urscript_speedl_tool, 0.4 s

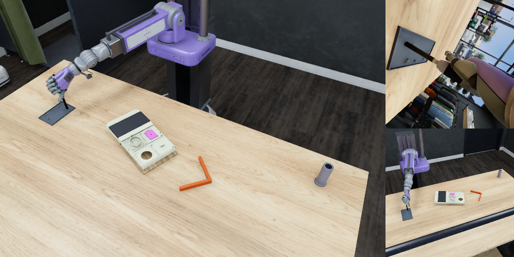R -665 888 1149, -94 33 6, -2 14 -99, 0, tips 65 96 79, 22 48 89, 5 38 84, -11 37 80, -28 40 75. Base. Camera 1021, 1 71 71, 100 -1 0

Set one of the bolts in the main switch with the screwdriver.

speedl(in_tool([-0.033, 0.027, -0.029, 0.00, -0.02, 0.02]), a=5)
rq_move(255)
set_thumb([0.000, 0.000, 0.000])
set_index([0.000, 0.000, 0.000])
set_middle([0.000, 0.000, 0.000])
set_ring([0.000, 0.000, 0.000])
set_little([0.000, 0.000, 0.000])
set_base([0.000, 0.000, 0.000])
